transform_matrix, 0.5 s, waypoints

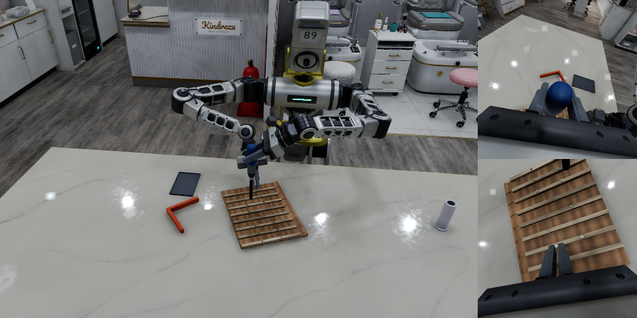R 390 -151 62, 47 24 -85, 32 -94 -8, 6. L 515 -172 280, 11 -84 -53, -99 -14 0, 34. Base. Camera 1492 -57 940, -82 -12 -57, -15 99 0
right matrix: 0.822 0.324 0.468 0.390 0.236 -0.942 0.237 -0.151 0.518 -0.084 -0.851 0.062; gripper: 0.006
left matrix: 0.076 -0.991 0.114 0.515 -0.522 -0.137 -0.842 -0.172 0.850 0.005 -0.527 0.280; gripper: 0.034
base: 0.000 0.000 0.000

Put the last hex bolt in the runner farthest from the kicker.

right matrix: 0.774 0.388 0.501 0.389 0.332 -0.922 0.200 -0.134 0.539 0.011 -0.842 0.047; gripper: 0.000
left matrix: 0.076 -0.991 0.115 0.515 -0.521 -0.137 -0.842 -0.171 0.850 0.004 -0.527 0.280; gripper: 0.000
